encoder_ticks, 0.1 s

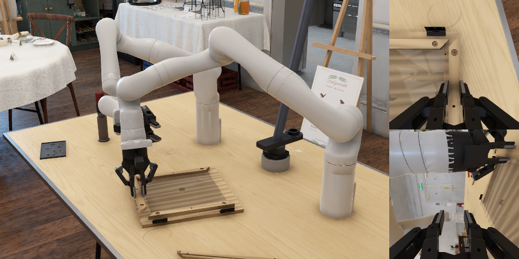R joints -51 73 -45 119 -50 52 68, 404 -140 189, 0 100 0, 0 0 -100, 38. L joints 66 64 53 65 -35 72 -92, 532 -34 65, 8 22 -97, 94 -33 1, 19. Camera 1166 1222 821, -52 -77 -37, -83 56 -2
1469,2877,1532,3405,1478,2642,2819,38,2800,2776,2654,2792,1652,2863,1007,19

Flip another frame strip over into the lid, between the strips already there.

1469,2876,1532,3405,1478,2642,2819,38,2805,2775,2653,2805,1651,2854,1009,0
